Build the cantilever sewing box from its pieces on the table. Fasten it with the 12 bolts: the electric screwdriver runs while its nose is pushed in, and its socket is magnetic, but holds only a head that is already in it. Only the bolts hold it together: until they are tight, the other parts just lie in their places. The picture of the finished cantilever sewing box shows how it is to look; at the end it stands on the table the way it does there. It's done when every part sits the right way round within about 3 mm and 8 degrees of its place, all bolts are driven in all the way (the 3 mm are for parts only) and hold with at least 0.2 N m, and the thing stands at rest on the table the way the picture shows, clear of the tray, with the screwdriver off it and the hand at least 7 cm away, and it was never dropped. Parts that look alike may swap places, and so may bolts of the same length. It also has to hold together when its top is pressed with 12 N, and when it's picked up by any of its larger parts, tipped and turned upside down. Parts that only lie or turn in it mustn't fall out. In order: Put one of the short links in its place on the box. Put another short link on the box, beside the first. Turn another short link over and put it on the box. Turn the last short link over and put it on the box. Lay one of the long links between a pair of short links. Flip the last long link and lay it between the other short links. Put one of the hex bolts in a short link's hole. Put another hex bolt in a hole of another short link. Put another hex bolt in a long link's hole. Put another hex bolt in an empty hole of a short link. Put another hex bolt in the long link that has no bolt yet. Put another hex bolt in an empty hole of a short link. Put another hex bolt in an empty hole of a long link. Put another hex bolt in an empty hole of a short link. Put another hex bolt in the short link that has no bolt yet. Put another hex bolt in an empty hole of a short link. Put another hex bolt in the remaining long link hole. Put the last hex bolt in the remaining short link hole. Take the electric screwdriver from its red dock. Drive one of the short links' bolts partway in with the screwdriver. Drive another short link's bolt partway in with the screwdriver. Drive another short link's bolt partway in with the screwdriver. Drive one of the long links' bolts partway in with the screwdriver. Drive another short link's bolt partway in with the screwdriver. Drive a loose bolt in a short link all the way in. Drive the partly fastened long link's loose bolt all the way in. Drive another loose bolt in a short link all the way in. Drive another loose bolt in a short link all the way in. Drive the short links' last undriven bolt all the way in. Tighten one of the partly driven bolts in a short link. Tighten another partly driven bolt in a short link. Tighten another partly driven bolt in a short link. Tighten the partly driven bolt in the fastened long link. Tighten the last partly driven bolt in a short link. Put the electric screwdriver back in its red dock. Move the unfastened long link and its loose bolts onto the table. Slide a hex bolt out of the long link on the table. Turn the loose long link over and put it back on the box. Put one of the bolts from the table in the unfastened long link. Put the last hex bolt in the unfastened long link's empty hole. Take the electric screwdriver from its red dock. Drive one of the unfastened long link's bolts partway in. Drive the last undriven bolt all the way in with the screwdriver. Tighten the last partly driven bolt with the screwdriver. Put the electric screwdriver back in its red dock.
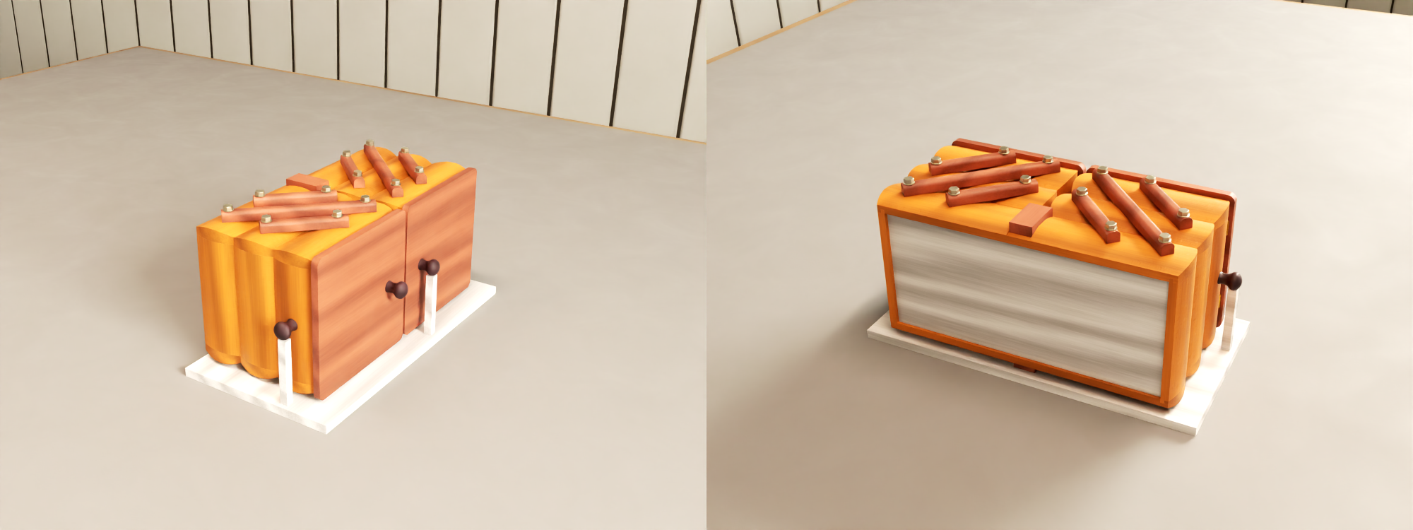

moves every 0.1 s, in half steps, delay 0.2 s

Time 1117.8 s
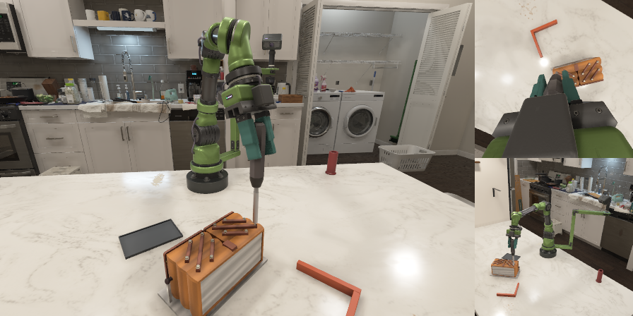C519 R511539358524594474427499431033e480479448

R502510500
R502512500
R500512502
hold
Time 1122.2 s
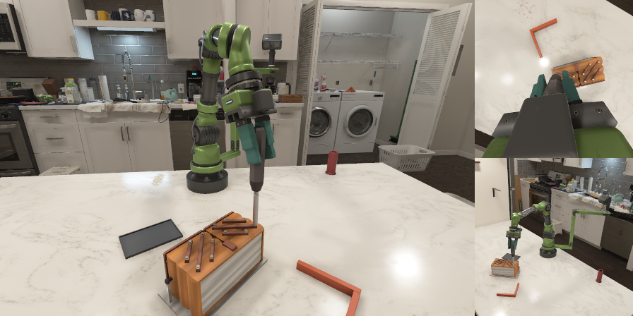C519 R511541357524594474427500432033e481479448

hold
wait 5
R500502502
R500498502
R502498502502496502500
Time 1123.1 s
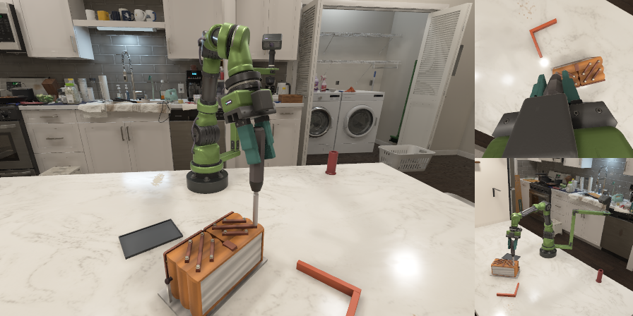C519 R511541357524594474426500432033e481479448

R502498500502492502500
R500494502
R500488502500498500500
R500486502500498500500
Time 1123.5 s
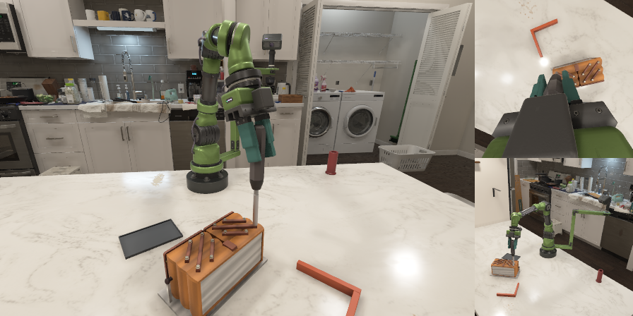C519 R511540358524594475429500430033e481479448

hold
hold
hold
hold
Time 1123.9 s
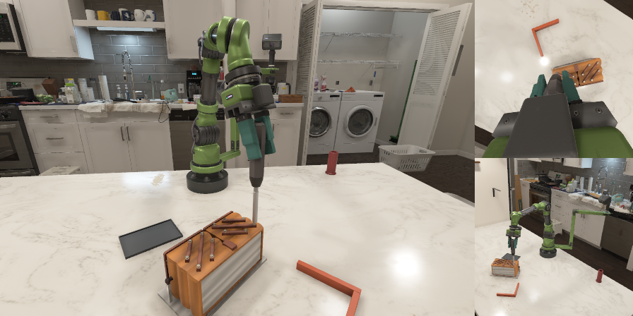C519 R511539358524594475430500429033e480479448

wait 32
R500496500
R500492500
R494486499500502500500
R482476499500506500500
R459474497500510500500
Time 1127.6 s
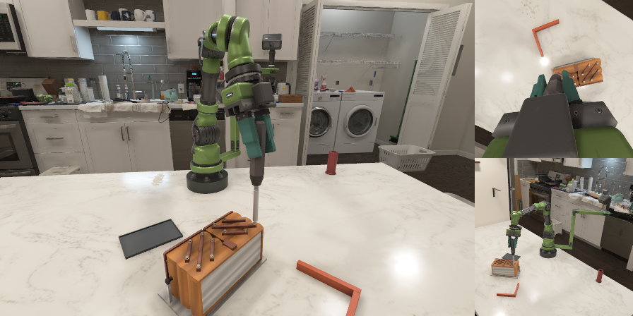C519 R511537358524594475429500429033e480479448

R429480493500516500500
R417492491500518500500
R424504494500516500500
R443512498500512500500
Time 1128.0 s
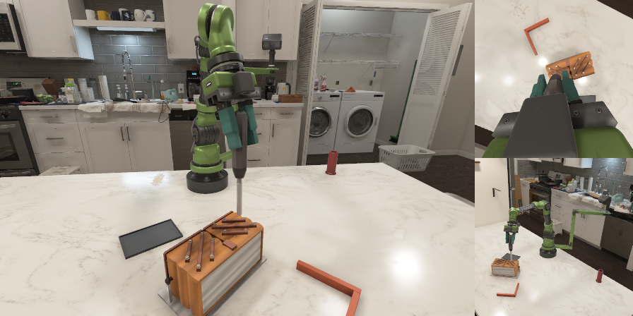C519 R498534357522594473422500437033e477478449

R465516500500510502500
R486514499500506502500
R496508499
R498506500
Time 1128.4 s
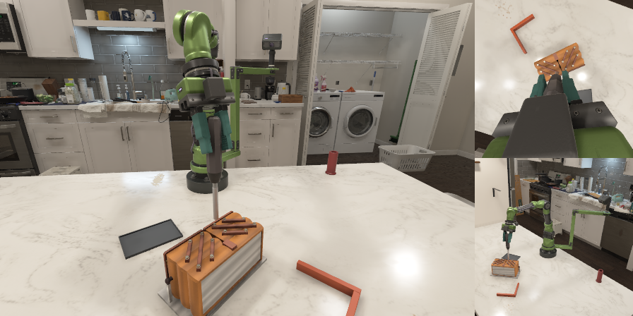C519 R489537356519594471418500443033e476478450

R498506502
R498506502
R500506500
R500506498500502500500
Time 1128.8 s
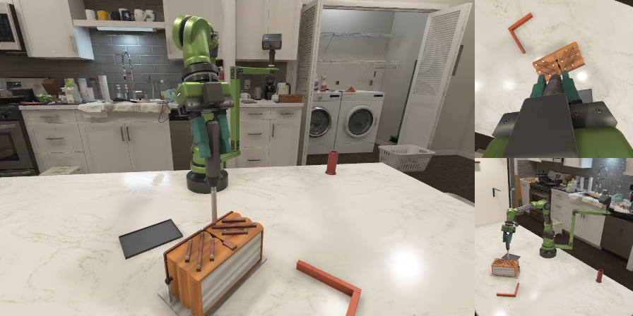C519 R489539356519594471417500443033e475478450

R500506498
R502506500
R501506504500502500500
R499508504
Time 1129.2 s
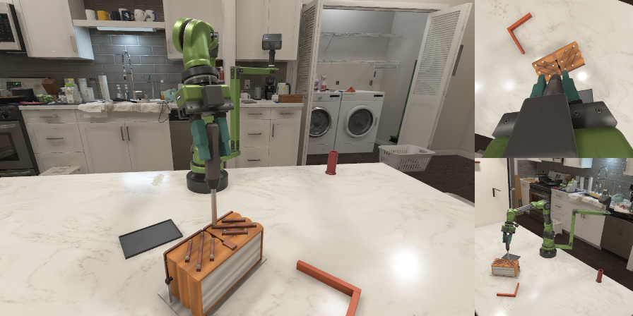C519 R489539356519594471417500444033e476478450

R496508503
R496508501
R497508496502502502500
R499510496
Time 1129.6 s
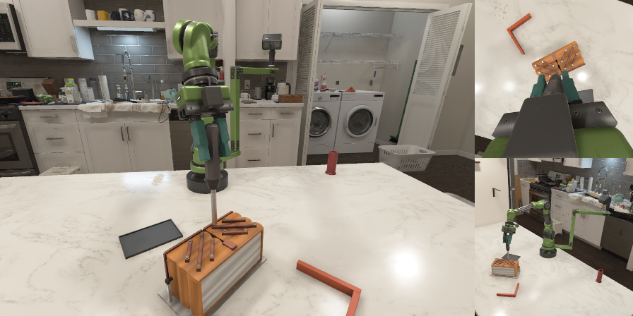C519 R489540356519594470417500445033e475478451

R500510500500502502500
R500512502500502500500
hold
hold
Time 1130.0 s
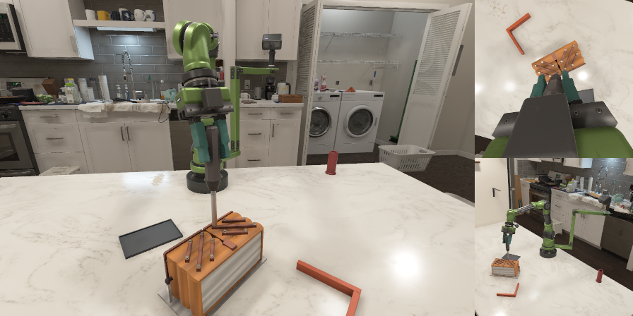C519 R489540356519594471416500446033e476478450

R500510500500502500500
hold
hold
hold
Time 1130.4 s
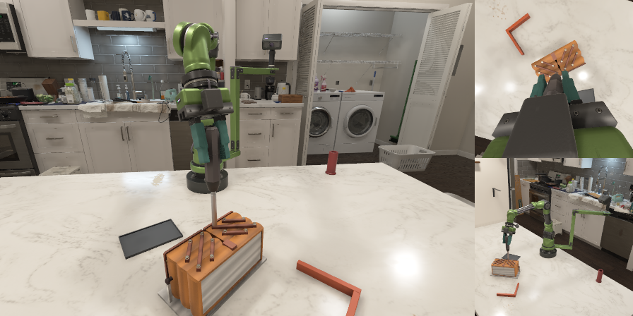C519 R489541356519594470415500447033e476478450

hold
hold
hold
hold
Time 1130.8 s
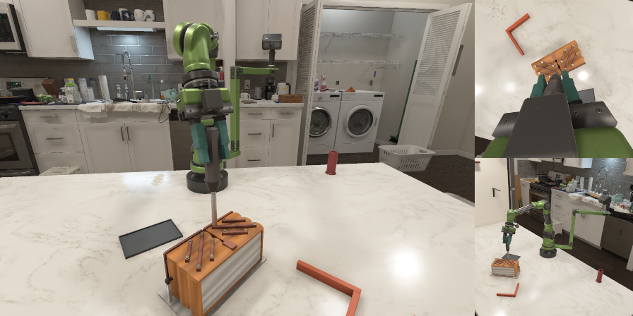C519 R489541356518594470415500447033e476478450

hold
hold
hold
hold
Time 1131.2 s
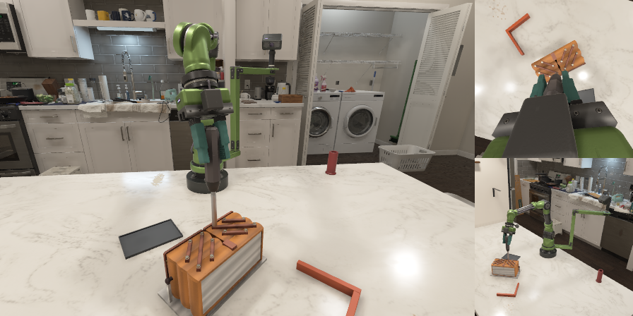C519 R489541356518594470415500447033e476478450

R500510500
hold
hold
hold
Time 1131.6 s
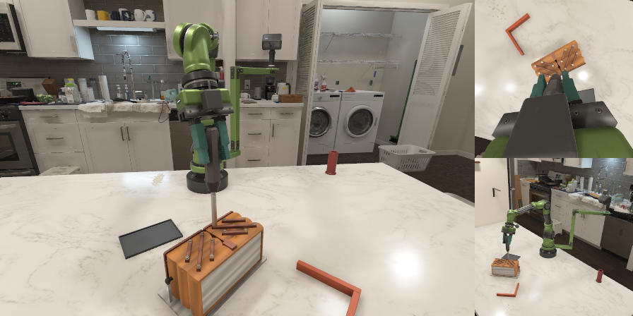C519 R489541356519594470415500447033e476478450

hold
R500510500
hold
hold
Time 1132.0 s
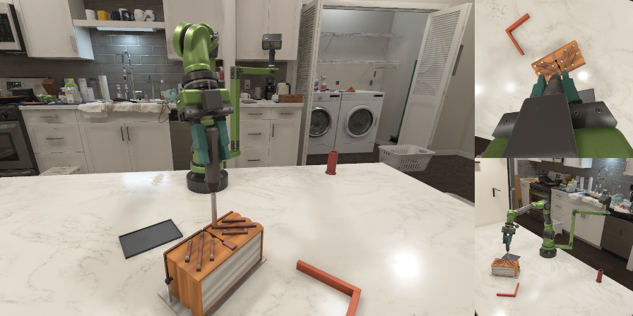C519 R489541356519594470415500447033e476478450

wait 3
R500506500
R500500500
R500498500500498502500
R500500500500494502500
R500498500500492500500
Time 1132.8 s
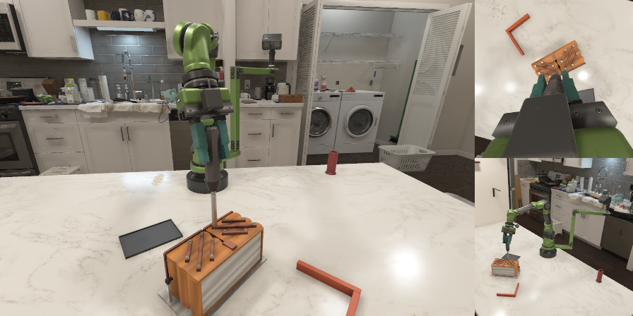C519 R489541356519594470415500447033e476478450

R500490500
R500486500
hold
hold
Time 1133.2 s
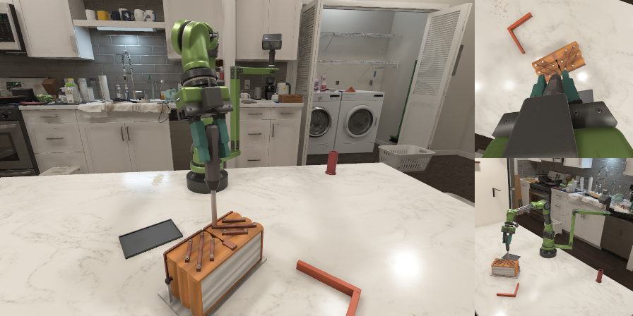C519 R489539356519594471417500444033e476478450

hold
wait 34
R500492500
R500482500
R511476502500494500500
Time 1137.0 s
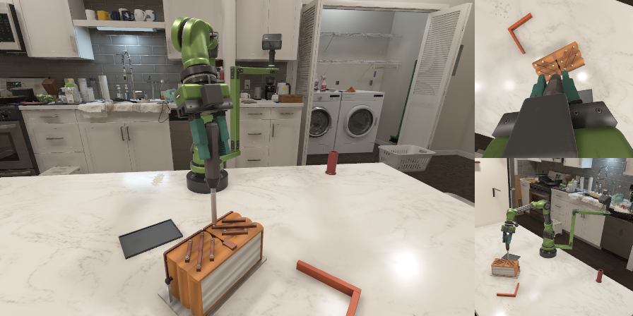C519 R489538356519594471417500444033e475478450

R528474507500482500500
R554476516500474500500
R580480526500470500500
R594482533500470500500
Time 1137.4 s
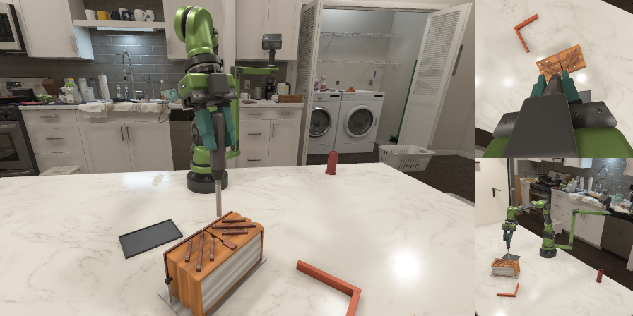C519 R493534357522594473423500437033e476478450

R595486539500472500500
R594488544500472500500
R594492548500474500500
R593494550500476500500
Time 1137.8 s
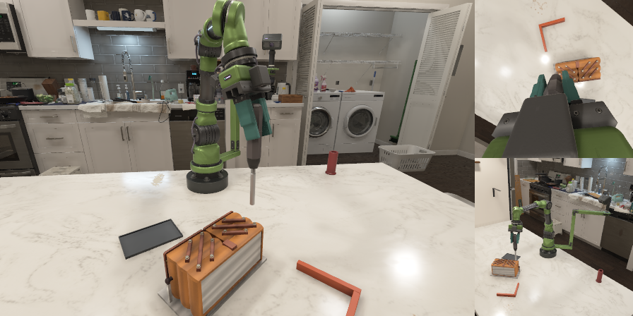C519 R516530366528594479441500420033e478478453

R593494552500478500500
R592494556502478500500
R588496559502478500500
R585498562500478498500
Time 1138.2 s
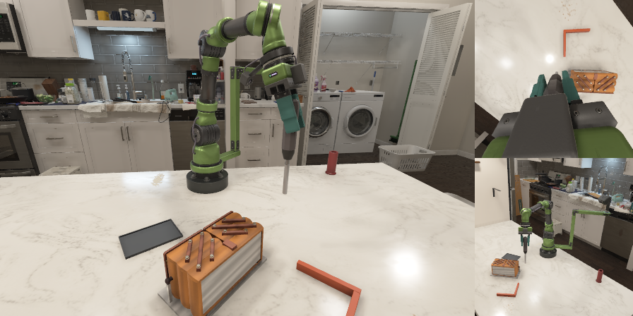C519 R536529378530594485455500411033e480478454

R581496562500478498500
R579496565500478500500
R580496569500480500500
R579496573500480500500
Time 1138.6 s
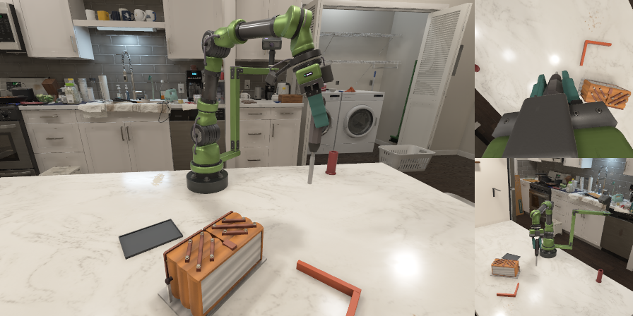C519 R554529391533594490471500404033e483478455

R575496574500480500500
R573498576500480500500
R570498579500480500500e528506511
R564500584500480500500
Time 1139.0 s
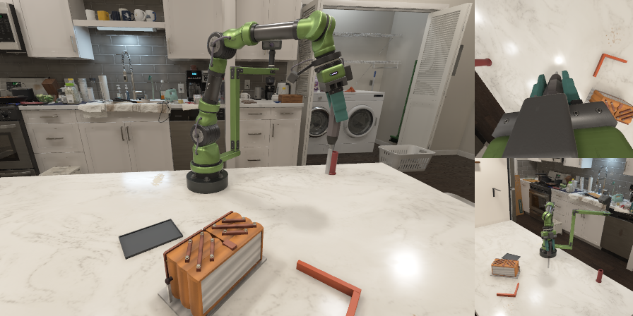C519 R571529408534594495486500401033e488479456

R561500588502480498500
R557502589502480500500
R555502589500480500500
R552504592500480500500
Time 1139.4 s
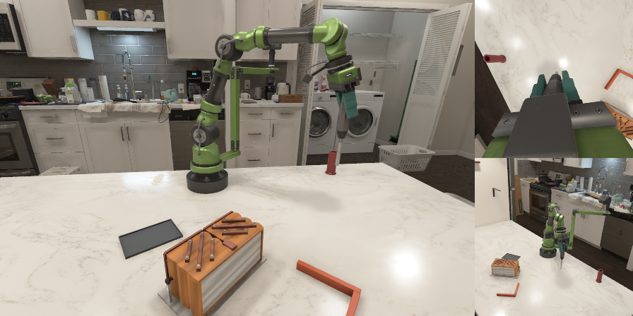C519 R583529424535594500499500400033e493480458

R550502592500480498500
R548502593500480500500
R545502598500480500500
R541502598500478500500
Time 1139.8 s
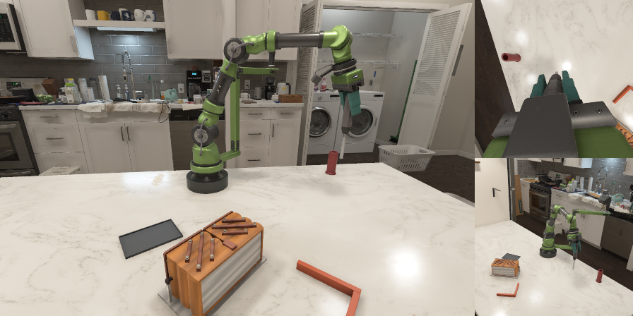C519 R596530447534594505516500401033e501483461

R539504599500478500500
R533506600502478500500
R527508601502478498500
R525510601500478498500
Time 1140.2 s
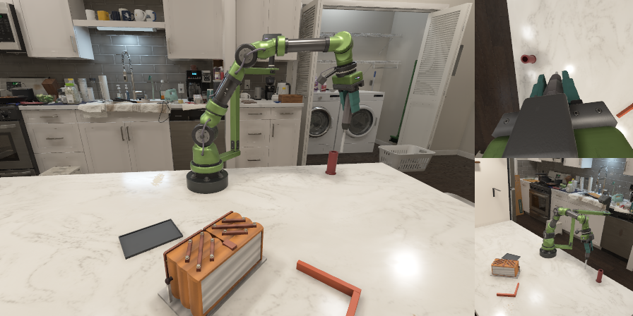C519 R604531469532594511532500405033e509487465

R523514602500476500500
R518516596500474500500
R514518585500474500500
R508520568502478500500
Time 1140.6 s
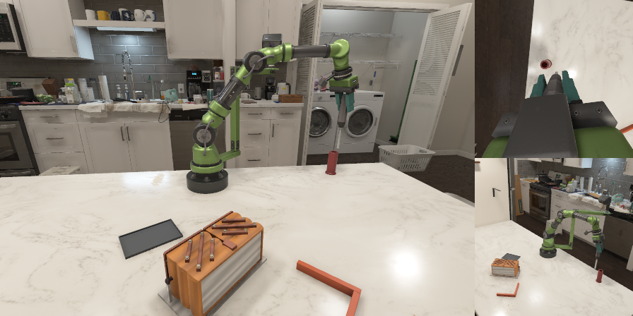C519 R609535491530594516549499413033e515491471

R505518540502482500500
R501514518500488500500
R499512506
R500508502
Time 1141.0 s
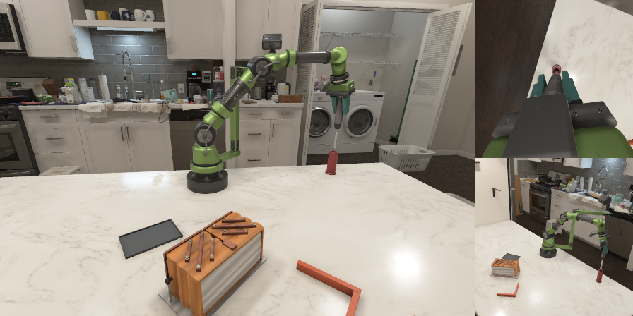C519 R610539501528594521560500420033e519494473

hold
hold
hold
hold
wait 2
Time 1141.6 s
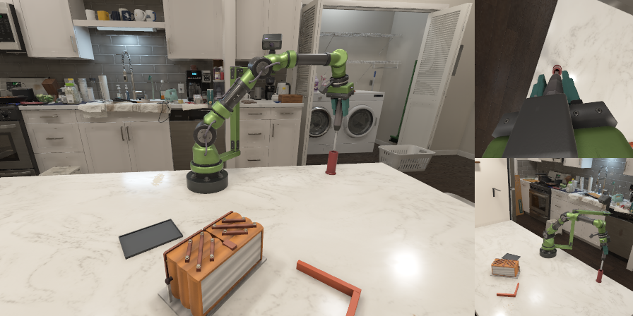C519 R611540501527594521561500420033e519494473

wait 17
R498504500
R498512498
R500522498
R500534500
R498546500
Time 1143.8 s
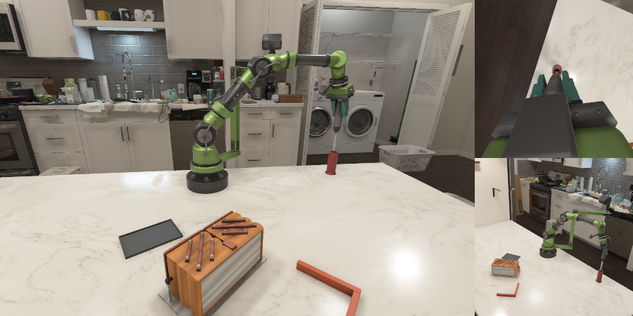C519 R610542501528594521561500420033e519494473

R500552500
R500554500
R500556498
R500550498
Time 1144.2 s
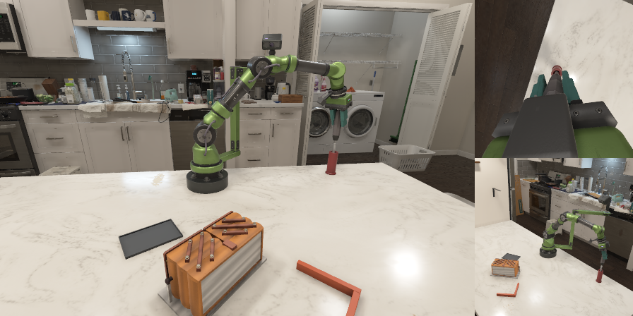C519 R611553501528594521561500420033e519494472

R500542498
R502530498
R500520500
R500512500
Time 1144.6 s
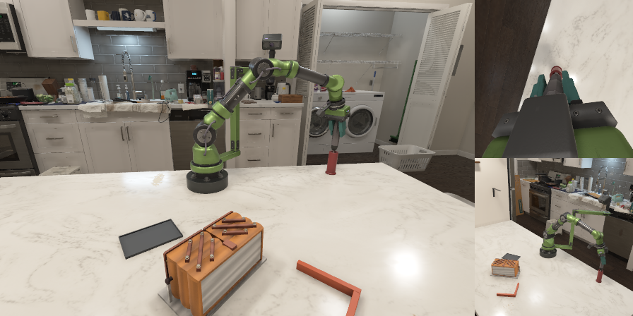C519 R611563501527594521561500420033e520495472

R498508500
R498506500
hold
hold
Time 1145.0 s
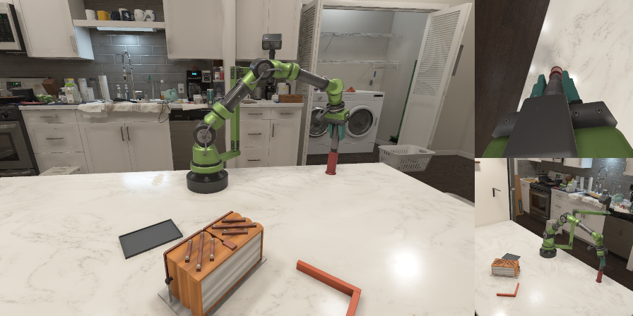C519 R611566501528594521561500420033e521496471

hold
hold
hold
hold
R500500500500500500517
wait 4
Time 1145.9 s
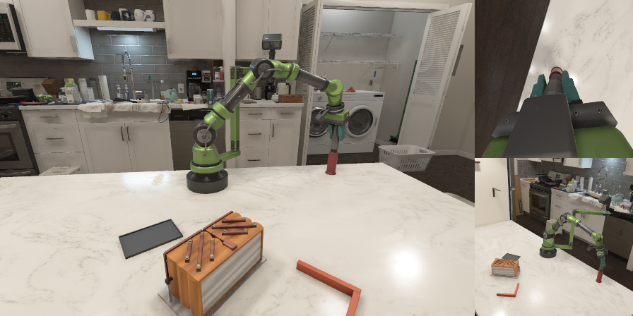C519 R611567501528594521561500420033e521496471

hold
R500500500
R500494500
R500484500
R498470500
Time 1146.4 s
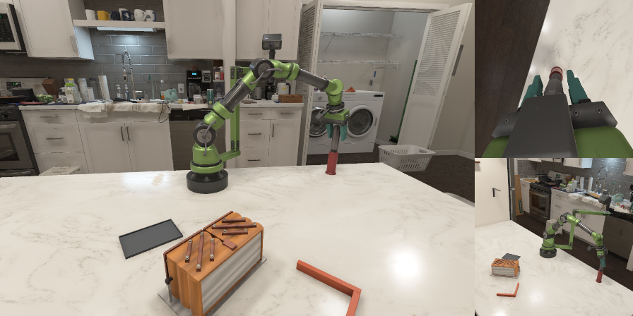C519 R611566501528594521561500420050e521496471

R498456498
R500440500
R500430502
R500434500
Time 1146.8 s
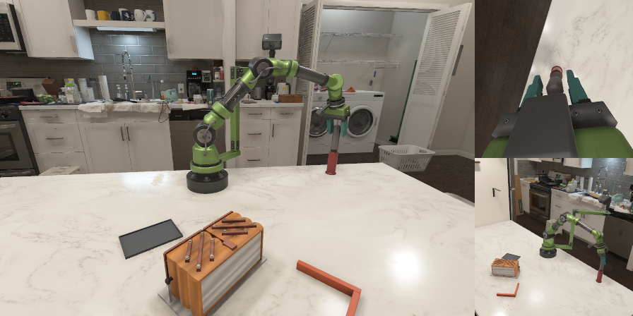C519 R610560501528594521561500420050e519494471

R500442500
R500454502
R498468502
R500486500
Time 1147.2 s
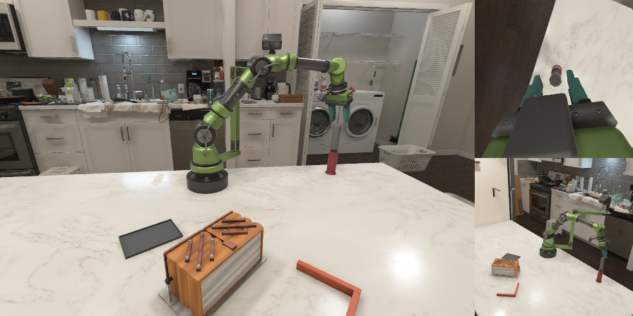C519 R610546501528594521561500420050e518494472

hold
hold
hold
hold
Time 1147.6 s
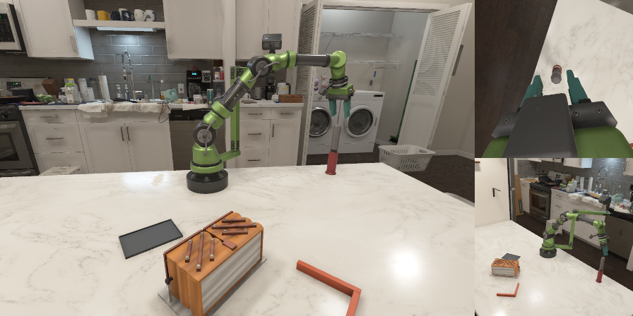C519 R610541501528594521561500420050e519494473

hold
hold
hold
hold
